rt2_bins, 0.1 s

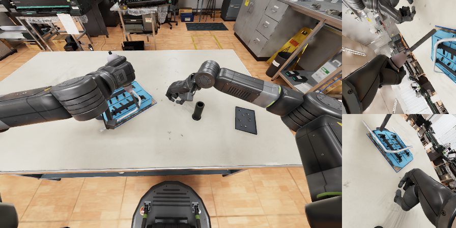R 538 -15 826, 5 1 -100, 48 88 3, 0, tips 18 36 106, 18 58 108, 7 44 74, -10 40 66, -21 39 59. L 521 200 1008, 78 56 -28, -56 82 8, 0, tips 36 -62 104, 20 -35 71, 5 -34 71, -9 -29 68, -21 -28 66. Base. Camera 157 2 1252, 59 1 -81, 1 -100 0

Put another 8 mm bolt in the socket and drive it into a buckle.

0 129 127 128 129 128 127 255 128 128 128 128 128 128 128 128 128 128 128 128 128 128 128 128 128 128 128 128 128 255 128 128 128 128 128 128 128 128 128 128 128 128 128 128 128 128 128 128
